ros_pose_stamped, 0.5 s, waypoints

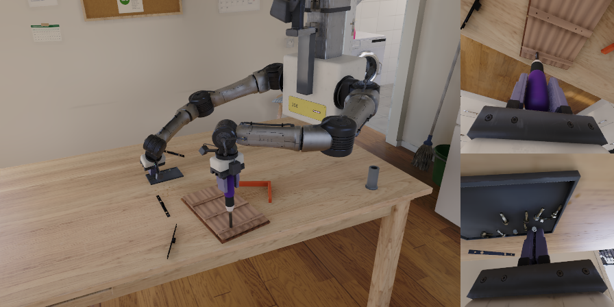R 666 -372 23, -2 -49 -87, 100 -3 0, 2. L 640 181 186, 0 0 -100, -100 -3 0, 35. Base. Camera 1201 984 763, -52 -73 -43, -80 60 -4
right_pose: {position: {x: 0.6665, y: -0.3724, z: 0.0232}, orientation: {x: 0.694, y: 0.673, z: -0.184, w: 0.178}}
right_gripper: {position: 0.0019}
left_pose: {position: {x: 0.6396, y: 0.1807, z: 0.1855}, orientation: {x: -0.716, y: 0.698, z: 0.001, w: 0.001}}
left_gripper: {position: 0.0346}
base: {forward: 0.0000, left: 0.0000, turn_left: 0.000}

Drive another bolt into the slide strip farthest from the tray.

right_pose: {position: {x: 0.6653, y: -0.3731, z: 0.0471}, orientation: {x: 0.694, y: 0.673, z: -0.184, w: 0.177}}
right_gripper: {position: 0.0030}
left_pose: {position: {x: 0.6389, y: 0.1809, z: 0.1810}, orientation: {x: -0.716, y: 0.698, z: 0.000, w: 0.001}}
left_gripper: {position: 0.0014}
